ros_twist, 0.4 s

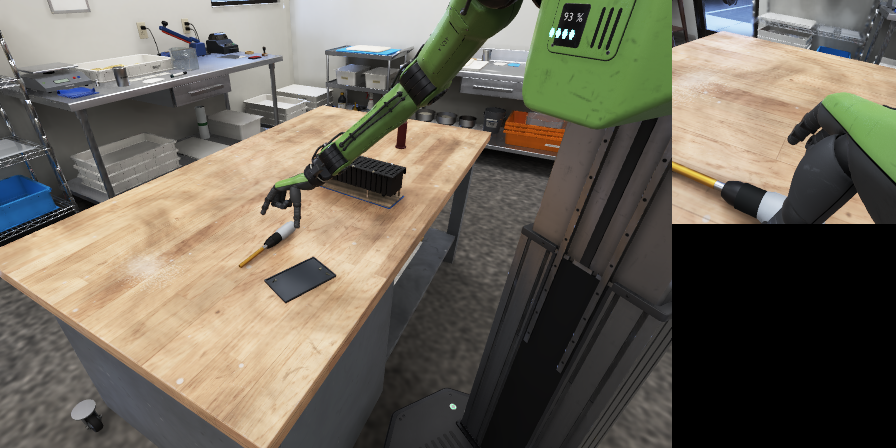R 315 -577 72, 41 21 -89, 60 -80 9, 67, tips 15 -9 124, 15 102 125, 6 44 75, -10 40 66. Base. Camera 536 280 606, -35 -77 -54, -91 42 0

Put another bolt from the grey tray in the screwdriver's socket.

twist: {linear: {x: 0.093, y: 0.074, z: 0.045}, angular: {x: -0.20, y: 0.17, z: 0.03}}
gripper: {position: 0.034}
thumb: {thumb_x: 0.000, thumb_y: 0.037, thumb_z: -0.035}
index: {index_x: 0.003, index_y: -0.043, index_z: -0.042}
middle: {middle_x: 0.000, middle_y: 0.000, middle_z: 0.000}
ring: {ring_x: 0.000, ring_y: 0.000, ring_z: 0.000}
cmd_vel: {linear: {x: 0.000, y: 0.000}, angular: {z: 0.000}}
